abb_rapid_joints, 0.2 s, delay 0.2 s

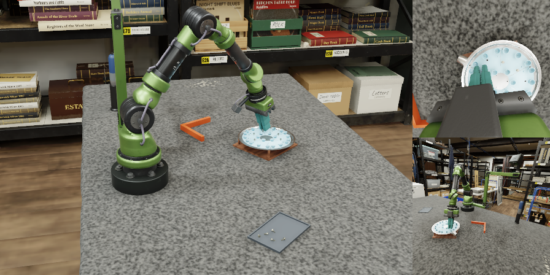R joints -6 33 20 105 -29 28 3, 453 197 818, 31 16 -94, 50 -87 1, 6. Camera -90 -1337 1534, 19 88 -43, 98 -21 1
MoveAbsJ [-6.5,32.6,20.4,105.3,-28.8,28.3,2.8], vmax, fine, tool0;
g_MoveTo 6.2;

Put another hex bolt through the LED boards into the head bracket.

MoveAbsJ [-6.8,33.1,20.1,105.4,-28.9,27.6,3.2], vmax, fine, tool0;
g_MoveTo 5.2;
